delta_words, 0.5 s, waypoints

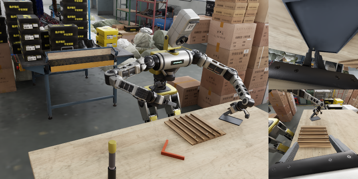R 230 656 1350, 78 46 43, 56 -20 -80, 100. L 725 873 1658, -39 74 55, -82 0 -57, 11. Base. Camera 897, 2 39 92, 100 -5 0

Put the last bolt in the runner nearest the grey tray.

L left 1 down 4 near 1 tipaway 0
